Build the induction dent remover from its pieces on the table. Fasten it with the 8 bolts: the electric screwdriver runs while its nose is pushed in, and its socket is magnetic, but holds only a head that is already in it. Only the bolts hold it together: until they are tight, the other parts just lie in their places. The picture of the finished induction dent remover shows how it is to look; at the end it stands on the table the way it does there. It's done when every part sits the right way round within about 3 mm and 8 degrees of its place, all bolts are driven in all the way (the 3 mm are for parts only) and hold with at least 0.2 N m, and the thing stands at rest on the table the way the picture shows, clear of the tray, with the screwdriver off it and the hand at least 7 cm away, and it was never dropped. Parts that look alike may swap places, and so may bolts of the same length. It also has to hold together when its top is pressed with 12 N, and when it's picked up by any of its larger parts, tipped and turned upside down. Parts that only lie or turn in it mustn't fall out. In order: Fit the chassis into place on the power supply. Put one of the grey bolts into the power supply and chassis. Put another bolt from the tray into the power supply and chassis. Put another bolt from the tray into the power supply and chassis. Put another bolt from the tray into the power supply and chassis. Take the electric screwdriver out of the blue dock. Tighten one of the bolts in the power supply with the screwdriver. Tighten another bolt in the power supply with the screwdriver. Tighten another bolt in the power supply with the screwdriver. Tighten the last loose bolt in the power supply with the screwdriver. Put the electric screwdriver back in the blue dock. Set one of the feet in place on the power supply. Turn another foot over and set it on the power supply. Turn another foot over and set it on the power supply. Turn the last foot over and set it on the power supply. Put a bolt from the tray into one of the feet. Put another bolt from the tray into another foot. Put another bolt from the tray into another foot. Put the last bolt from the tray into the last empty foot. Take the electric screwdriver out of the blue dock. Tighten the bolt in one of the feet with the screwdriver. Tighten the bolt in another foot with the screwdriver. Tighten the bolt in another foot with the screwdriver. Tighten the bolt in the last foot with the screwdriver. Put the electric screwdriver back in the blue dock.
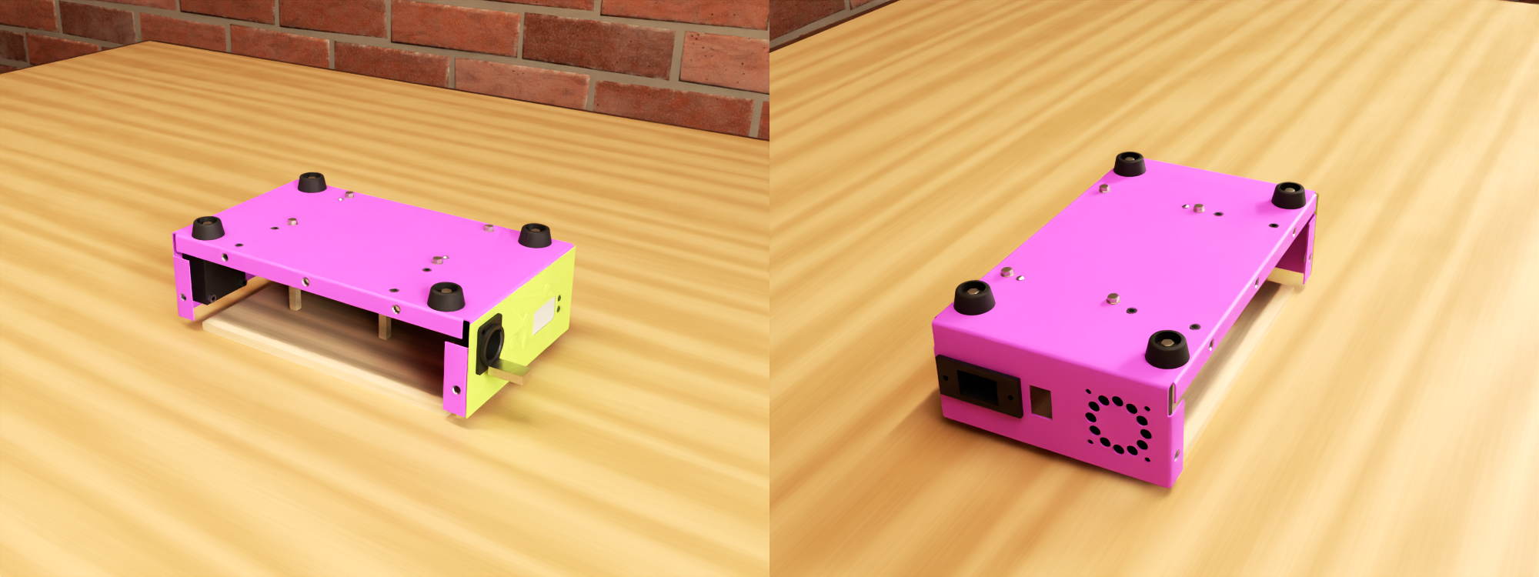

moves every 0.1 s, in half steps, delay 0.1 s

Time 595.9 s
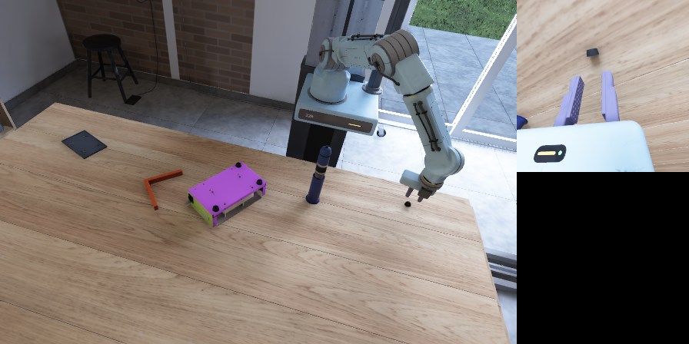C543 R644694430508599515586500449027e597587463

R500524497489500506500
R500518500
R497510500
hold
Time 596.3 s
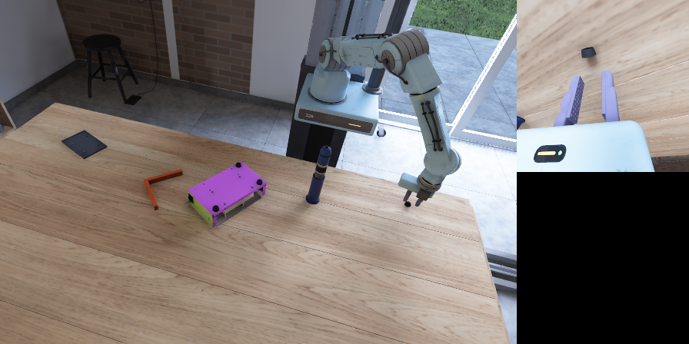C543 R644698429504600506586500449027e603586464

hold
hold
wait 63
R500492500
R500480500
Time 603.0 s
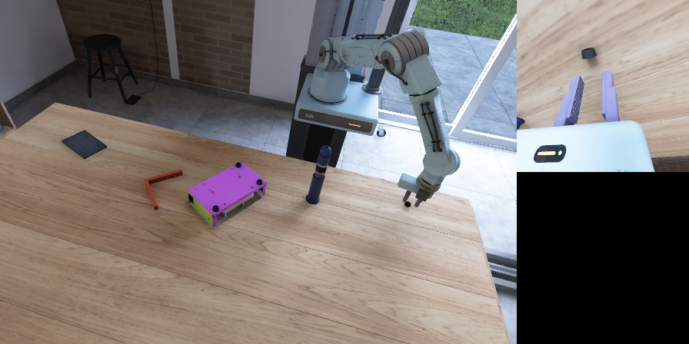C543 R644698429504600506586500449027e602586464

R500468500
R500464500
R500480500
R499506501
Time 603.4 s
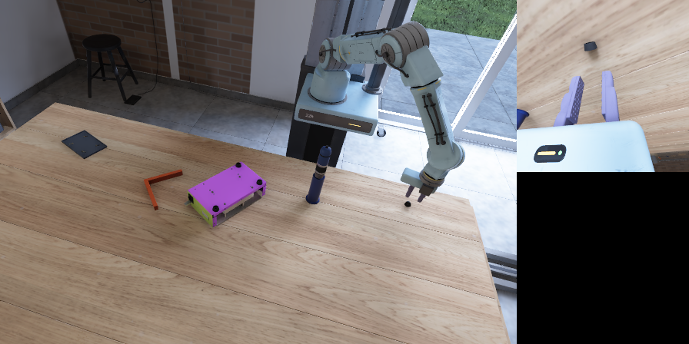C543 R644692429504600506586500449027e602582466

R499524501
R499526501
R499524501
R500518500
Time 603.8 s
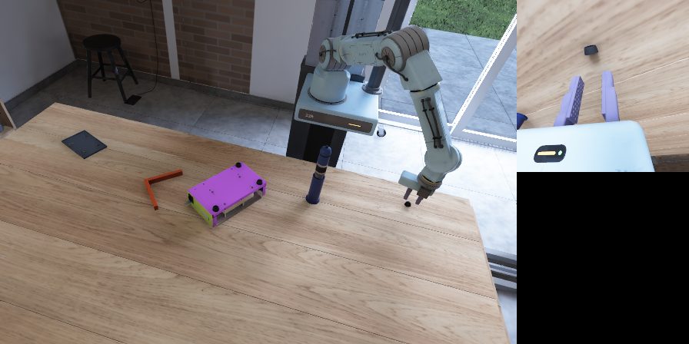C543 R644697430503600506586500449027e602584465

R500512500
hold
hold
hold
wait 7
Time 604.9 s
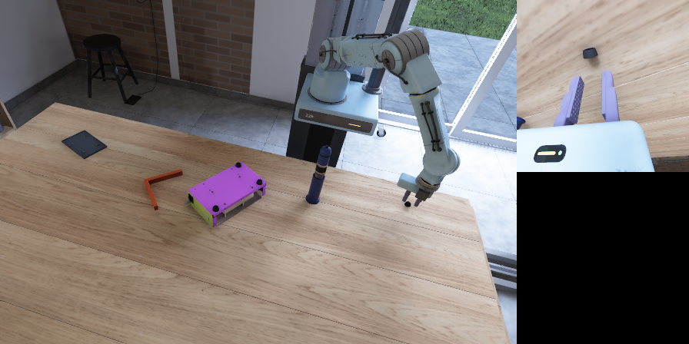C543 R644699430504600506586500449027e603586464

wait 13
R500500500499500501500
R500498500496502504500
R501498501492504506500
R503500506486508509500e534482519
R504502510480510512500
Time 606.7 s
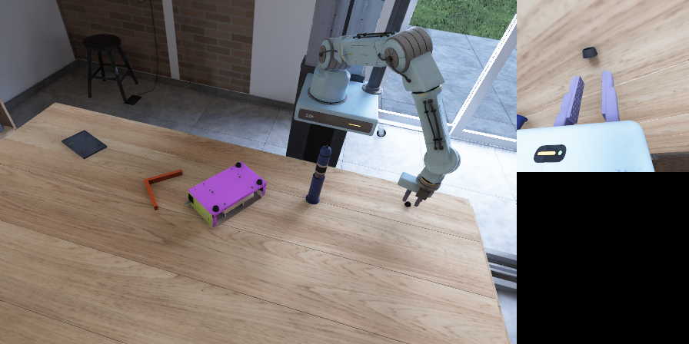C543 R644699430500600501585501447027e608584466

R509512517476508516500
R512524520473506519500
R513530518473504519500
R509528514476502516500
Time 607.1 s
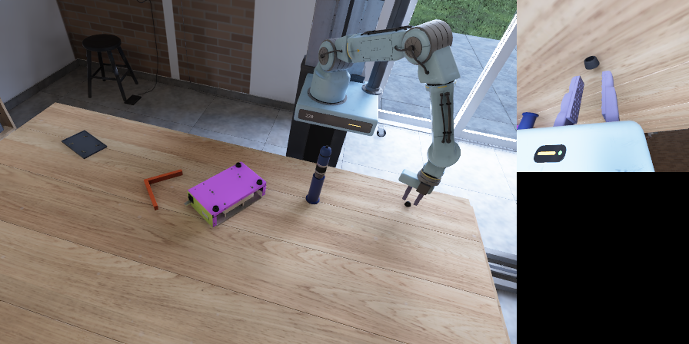C543 R646702433488598484582500443027e629582476

R504522510480500514500
R503516506482500513500
R500510503485500510500
R501504501490500507500
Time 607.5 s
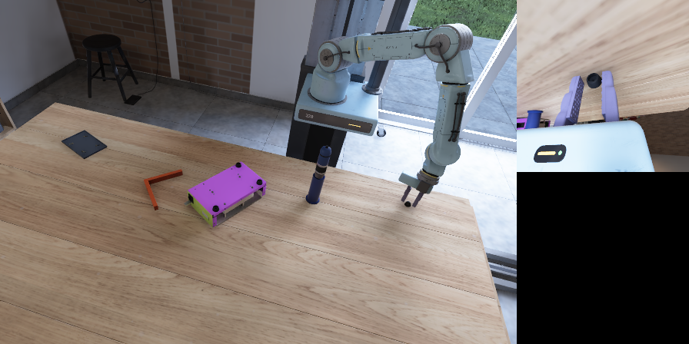C543 R647707436479593470582500443027e646586486

R500500500496500504500
hold
hold
hold
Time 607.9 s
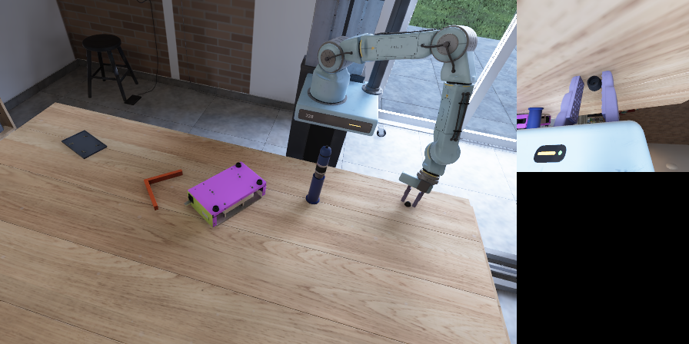C543 R647707436476591467582500443027e648587488

R500502500500500500488
hold
hold
hold
hold
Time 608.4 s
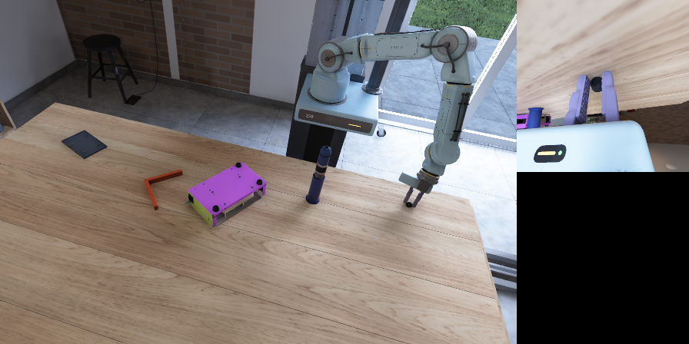C543 R647707436476591467582500443018e648587488

R500498500500500500495
hold
hold
hold
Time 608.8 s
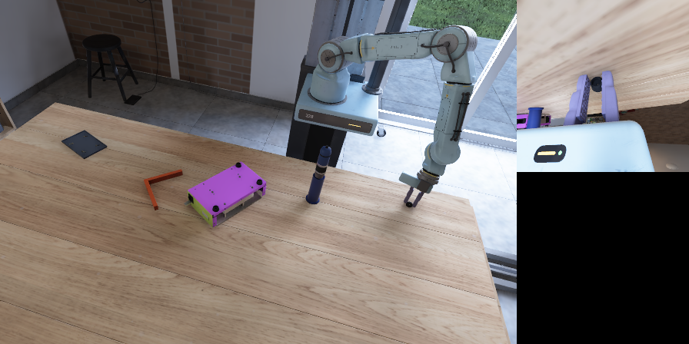C543 R647707436476591467582500443018e648587488

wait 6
R500494500
R500488500
R500478500
R499472499
R499464499
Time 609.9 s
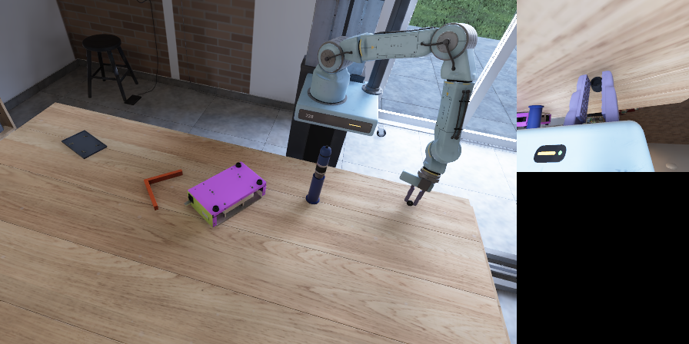C543 R647704435476591467582500443018e647585488

R499460501
R499452501e473460508
R500446500
R500440500
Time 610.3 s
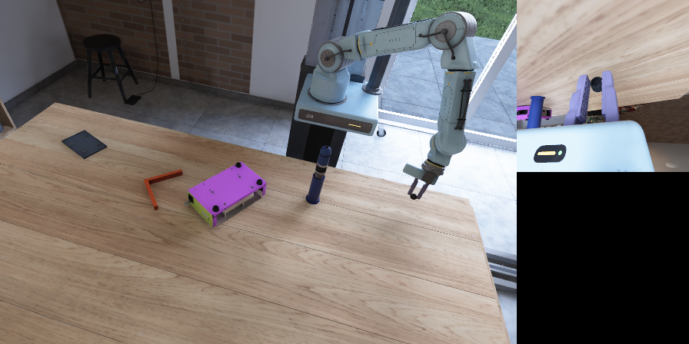C543 R647695436477591467582500443018e643577490

R500434500
R500432500
R501430499
R501440499
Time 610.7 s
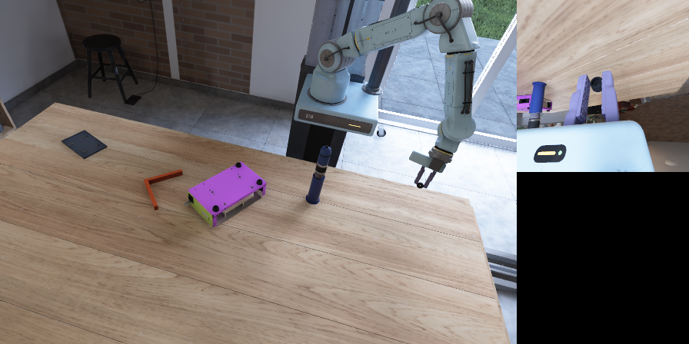C543 R647681436477591467582500443018e636567493

R501454499
R500474500
R500490500
hold
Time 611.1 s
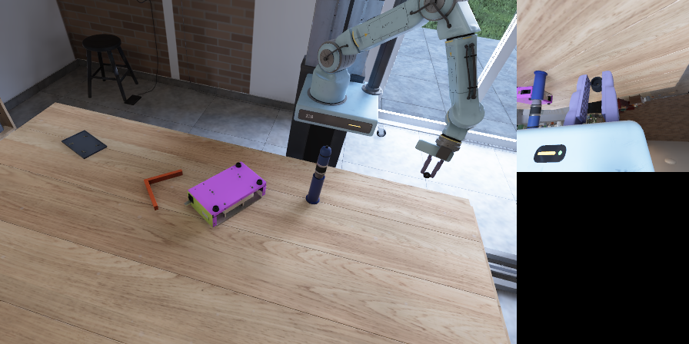C543 R647671435477591467582500443018e631561496

hold
hold
B500496500
B500484500
B500469500
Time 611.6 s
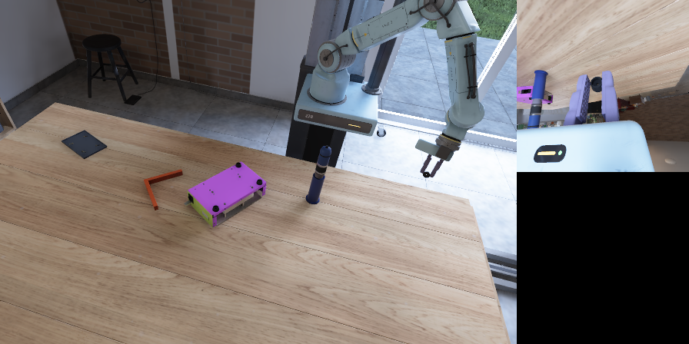C543 R646671436476591467582501443018e631561496

B500456500
B500451500
B500454500
B500464500
